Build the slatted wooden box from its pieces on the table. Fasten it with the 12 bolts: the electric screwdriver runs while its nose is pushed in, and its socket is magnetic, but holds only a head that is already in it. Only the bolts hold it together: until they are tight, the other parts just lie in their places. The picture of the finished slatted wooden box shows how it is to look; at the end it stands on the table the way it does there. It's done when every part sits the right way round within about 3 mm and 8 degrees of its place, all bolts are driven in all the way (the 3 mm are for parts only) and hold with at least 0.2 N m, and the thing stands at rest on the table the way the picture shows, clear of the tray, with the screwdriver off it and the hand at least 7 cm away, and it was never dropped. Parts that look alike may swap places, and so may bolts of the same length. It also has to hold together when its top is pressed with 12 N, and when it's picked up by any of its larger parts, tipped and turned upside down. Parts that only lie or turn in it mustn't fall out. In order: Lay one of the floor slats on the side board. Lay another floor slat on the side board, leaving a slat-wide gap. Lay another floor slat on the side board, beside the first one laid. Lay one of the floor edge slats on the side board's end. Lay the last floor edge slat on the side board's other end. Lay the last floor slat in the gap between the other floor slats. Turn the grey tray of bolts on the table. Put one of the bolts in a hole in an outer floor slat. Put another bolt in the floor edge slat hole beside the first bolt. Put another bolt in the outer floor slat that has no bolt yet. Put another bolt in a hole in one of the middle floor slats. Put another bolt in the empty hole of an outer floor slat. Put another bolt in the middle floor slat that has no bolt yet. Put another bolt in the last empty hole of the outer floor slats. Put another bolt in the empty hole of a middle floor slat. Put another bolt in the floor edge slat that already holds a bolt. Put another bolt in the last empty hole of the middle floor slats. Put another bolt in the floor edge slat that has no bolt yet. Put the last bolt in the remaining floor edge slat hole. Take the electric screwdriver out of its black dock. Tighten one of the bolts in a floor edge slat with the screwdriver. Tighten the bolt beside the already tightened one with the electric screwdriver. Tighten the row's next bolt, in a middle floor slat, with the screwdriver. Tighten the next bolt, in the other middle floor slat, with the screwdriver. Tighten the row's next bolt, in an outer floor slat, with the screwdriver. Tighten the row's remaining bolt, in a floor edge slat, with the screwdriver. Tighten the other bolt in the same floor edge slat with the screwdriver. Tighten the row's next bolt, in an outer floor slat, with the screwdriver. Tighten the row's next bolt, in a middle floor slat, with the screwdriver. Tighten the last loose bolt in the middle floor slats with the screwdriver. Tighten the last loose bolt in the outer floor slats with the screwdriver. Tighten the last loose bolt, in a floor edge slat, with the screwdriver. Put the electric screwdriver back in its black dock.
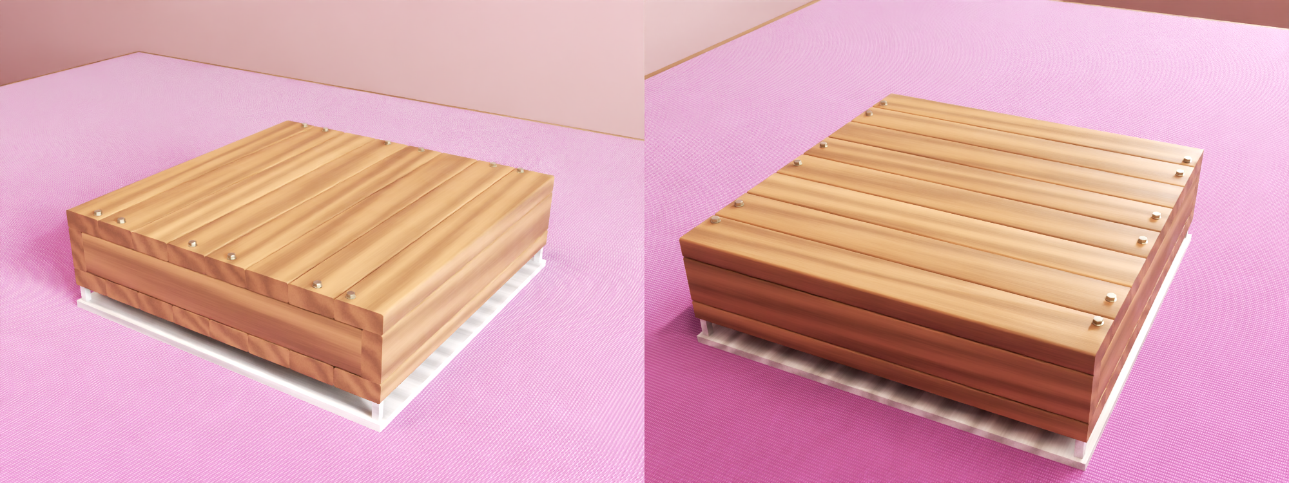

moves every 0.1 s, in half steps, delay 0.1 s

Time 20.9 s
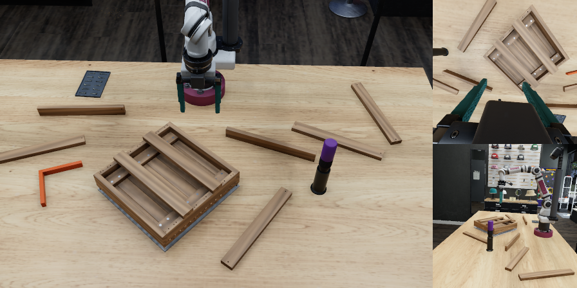C548 R487700458499600499400499505080

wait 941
R502496500
R508484503500498500500
R521474508500492500500
R550480517500484500500
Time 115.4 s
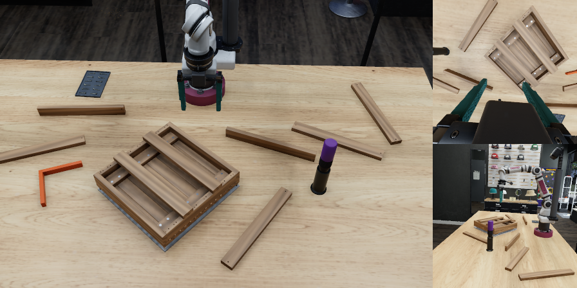C548 R489698459499600499400499504080

R575492525500476500494
R588508530500472500500
R594522531502468500488
R594532531502468498500
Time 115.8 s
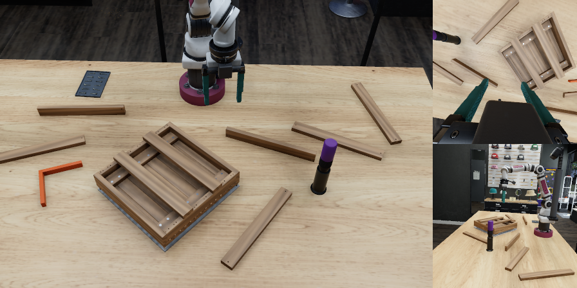C548 R505697464498600499401498486068

R594538529500470498494
R590542528500470498500
R589546528500470498494
R589546526501472496500
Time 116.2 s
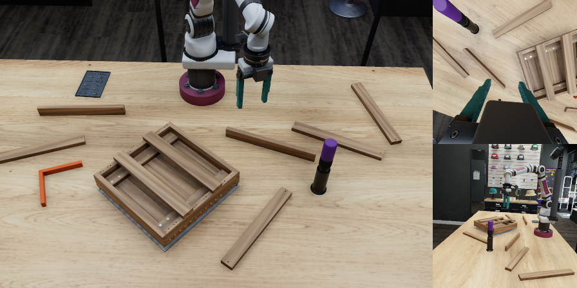C548 R525706470498600499407498463056

R589548526501472496495
R589550526500472498500
R589550524500474498500
R589552524501474496500
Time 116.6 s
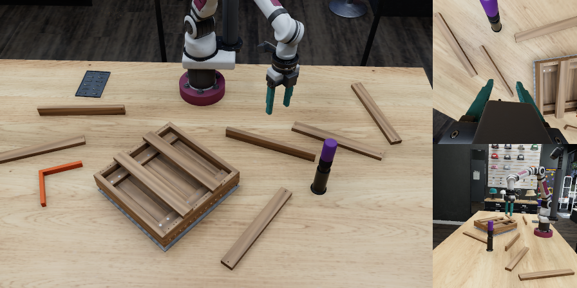C548 R544716476498600499417498445051

R589554524501474496500
R587556523500476498500
R587558525500476498503
R585558525501476496500
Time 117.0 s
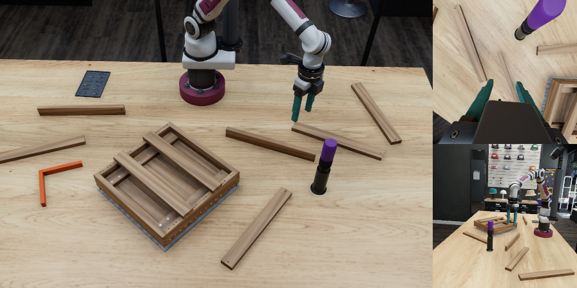C548 R563728481498600499428498430051

R583560525499478496500
R583562527499478496500
R581562526501478496496
R579566526501480496500
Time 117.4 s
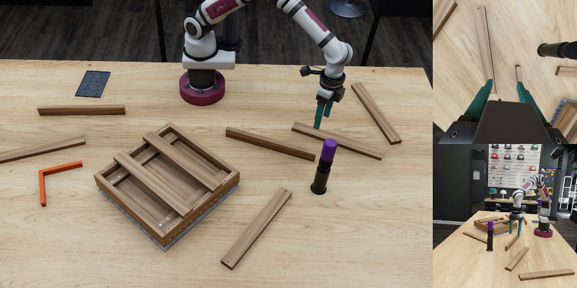C548 R580741487499600499441499419054

R575568525501482496500
R563566523501484496500
R548562519499488496500
R530550511498494498500
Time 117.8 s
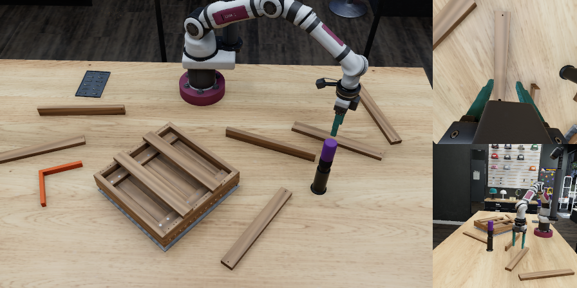C548 R595755492499600500452499412050

R515532505500496498500
R506516499
hold
R500500500
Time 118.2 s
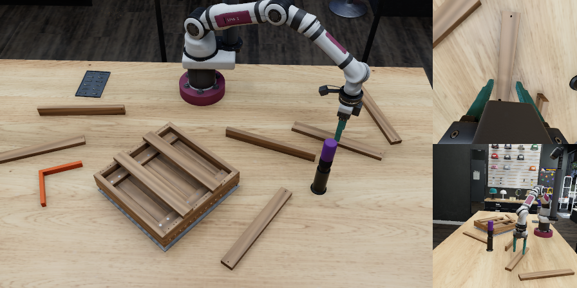C548 R598761493500600500455500411050

hold
hold
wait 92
R500504500
R500514502
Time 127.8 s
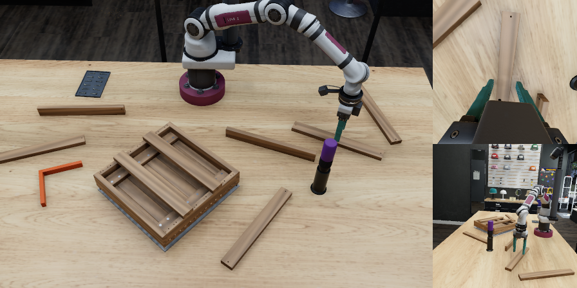C548 R598761493500600500455500411050

R500524502
R500524502
R498520502
R498516500
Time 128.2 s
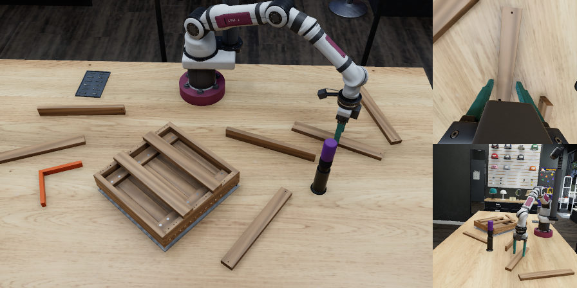C548 R598765494500600500454500411050

R500512500
hold
hold
R500500498500502500460
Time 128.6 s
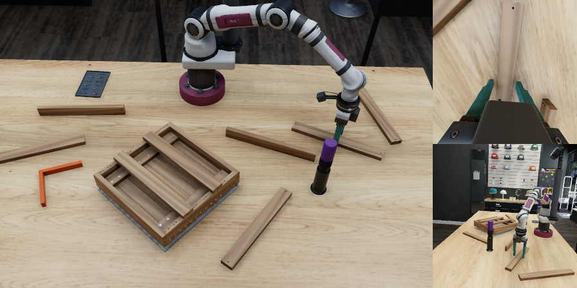C548 R597767494500600500455500411050

R500500498500502500460
R500500500500500500460
R500500502500500500460
R500500500500500500490
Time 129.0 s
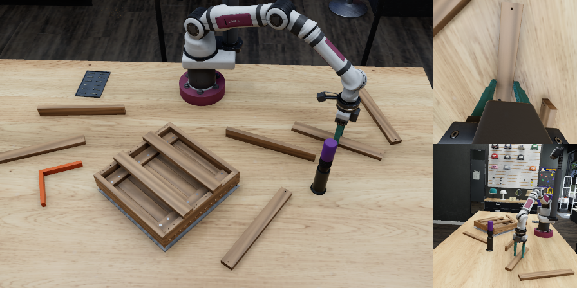C548 R597767494500600500454500411037

R500500500500500500490
R500500500500500500490
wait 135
R500496500
R500482500
R496464499500498502500
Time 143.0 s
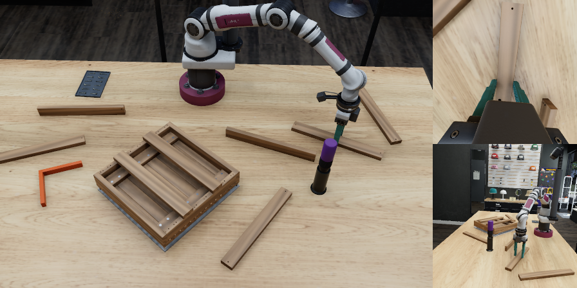C548 R597767494500600500454500411037

R480444498499492508500
R462430497500486514500
R444426494502482523500
R432424492503478529500
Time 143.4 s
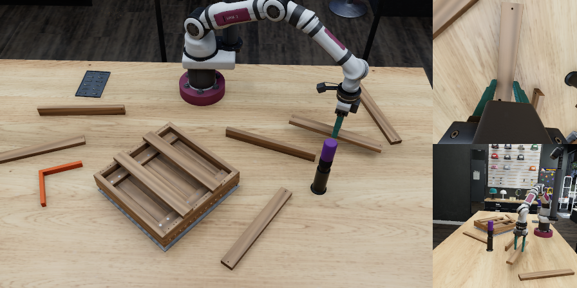C548 R593756493496600499459497409037

R426424491504476533500
R424426491504478535500
R422426492504480533500
R424426495506484534500
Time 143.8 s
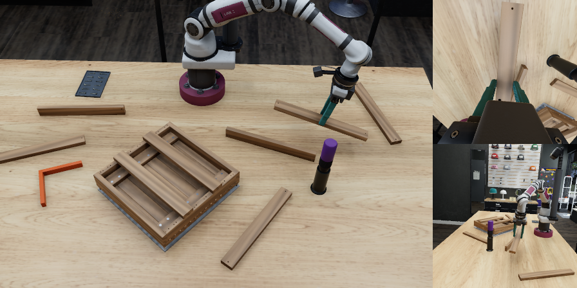C548 R578740491474597499476492403037

R425424499508486534500
R425422501508488534500
R424422503508492534500
R426428507508494534500
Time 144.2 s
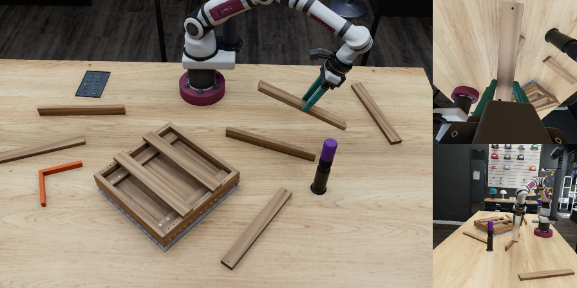C548 R562723491453588499489493401037

R430440516511498532500
R438458519512502526500
R461490513507502517500
R481512507505502509500
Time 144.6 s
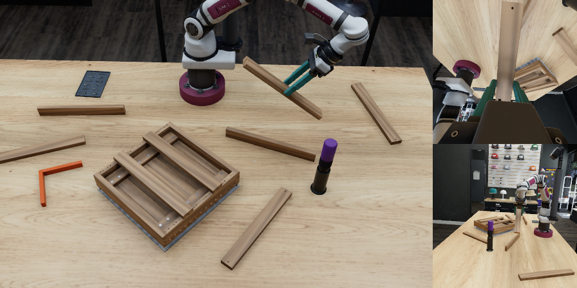C548 R547710493436577504492498400037

R493512505
R498504502
R500500500
hold
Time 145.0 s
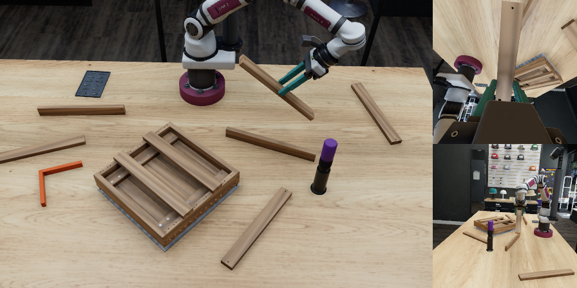C548 R544712494433574506491500400037

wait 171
R496488497498502502500
R489474494494508499500
R474470487488522498500
R457472478480538497500
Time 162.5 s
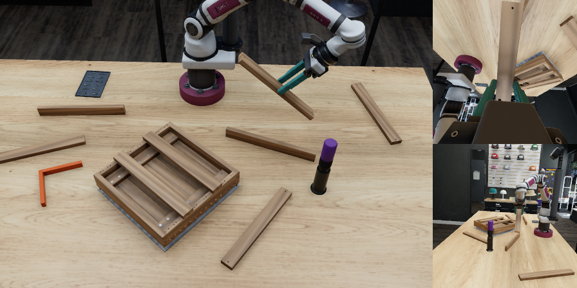C548 R543709494433574506489498401037

R446482472474548497500
R442492470472552497500
R442498470472554497500
R445502468472554497500
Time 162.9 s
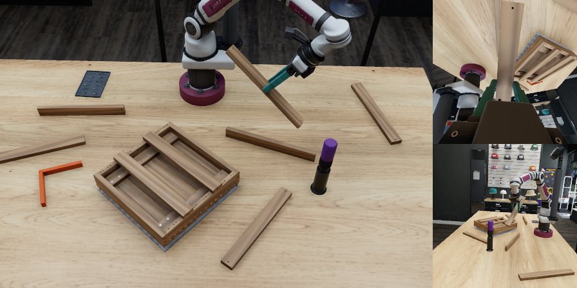C548 R533706488439578514456482412037

R445504468472556499500
R447508468472556499500
R449510469472556499500
R449510469474556499500
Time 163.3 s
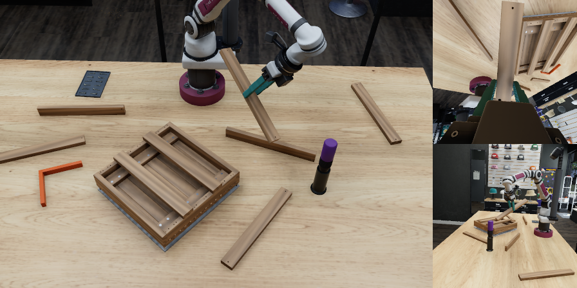C548 R521707481449583521424467444037

R449512467476556500500
R449514465476556500500
R449516465475558502500
R449516467477558502500
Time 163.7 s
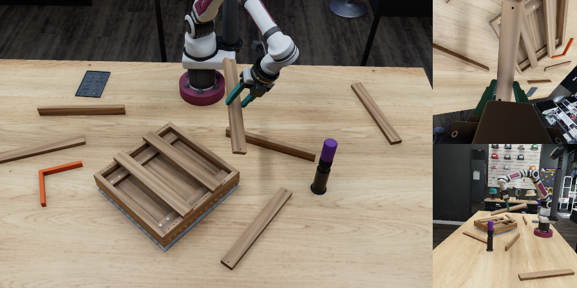C548 R510710474459588525409461488037

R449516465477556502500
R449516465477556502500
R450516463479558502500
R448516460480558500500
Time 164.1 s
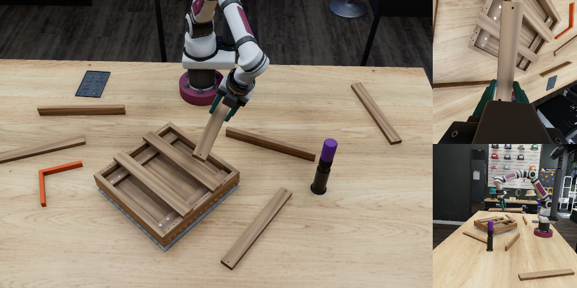C548 R498713466470592525414462534037

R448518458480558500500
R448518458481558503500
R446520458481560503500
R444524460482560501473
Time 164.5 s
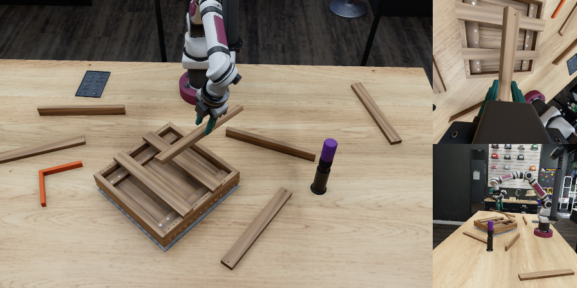C548 R487717457480595524439469573027

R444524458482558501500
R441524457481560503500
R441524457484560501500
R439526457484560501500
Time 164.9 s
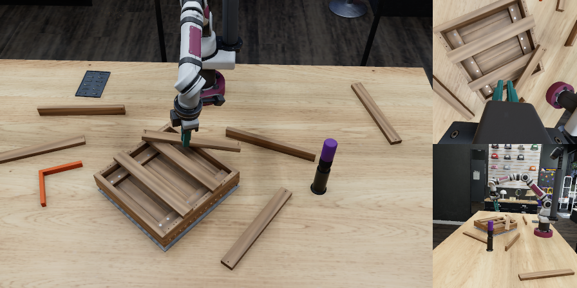C548 R474722449489598518479480596001

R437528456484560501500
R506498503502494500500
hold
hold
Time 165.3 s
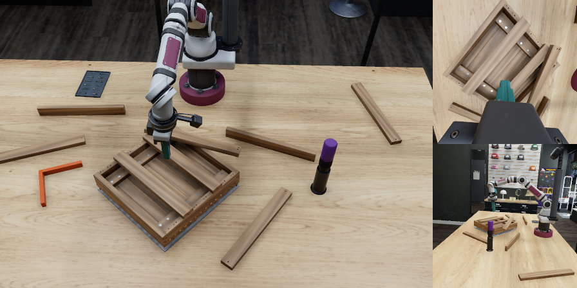C548 R466726443494599514506486599000

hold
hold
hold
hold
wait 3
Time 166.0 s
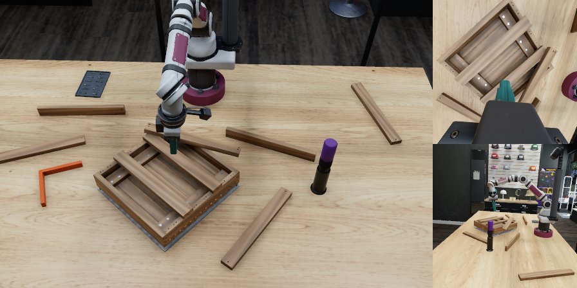C548 R468725444493599515499485599000

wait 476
R501492504498502502500
R503482509497502504514
R504480521495504507513
R508488536492508513535
R512502547487512514500
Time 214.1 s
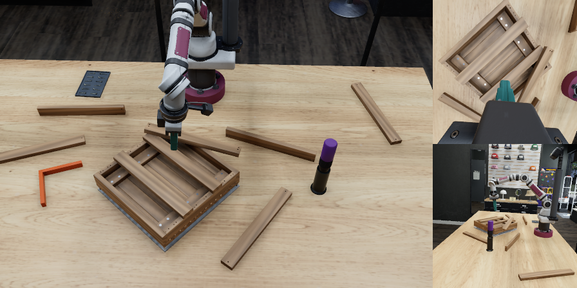C548 R469722447490599513501487599003

R517514556483512513539
R521524563480512509500
R523530567479514504500
R524538569480514500500
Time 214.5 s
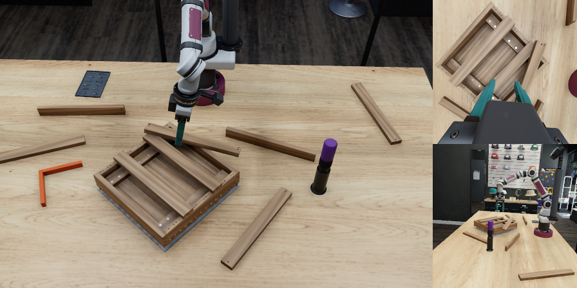C548 R472725458482598501510501599050

R528544572480512497500
R525548565483512493500
R521550554487510492500
R515544539493508493500
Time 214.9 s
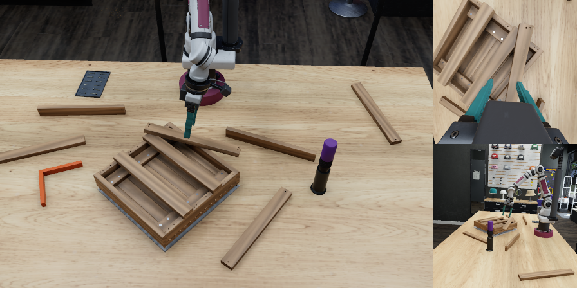C548 R478734473483598487520516597052

R508534522497504495500
R504520511
R501508504500500498500
hold
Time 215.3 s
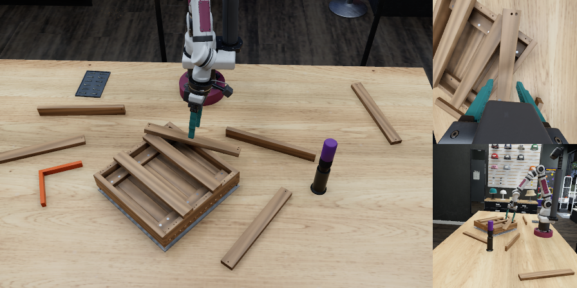C548 R480741479485598484524520595052

hold
hold
hold
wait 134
R498508498
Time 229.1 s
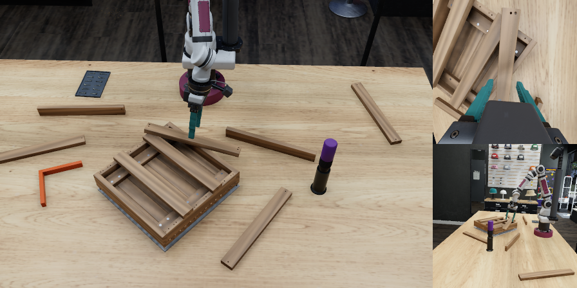C548 R480742479486598484524519595052

R495522495502500500500
R495526495
R495522495
R497518495500502502500
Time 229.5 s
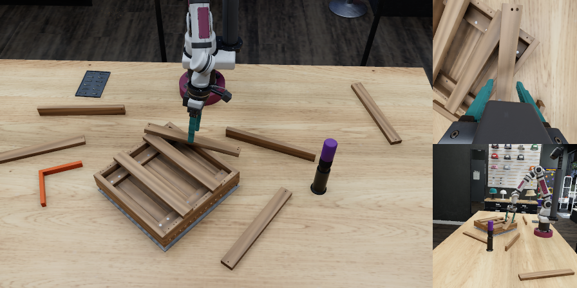C548 R479746478486598485524518595052

R496516497
R498510498500500500500
hold
hold
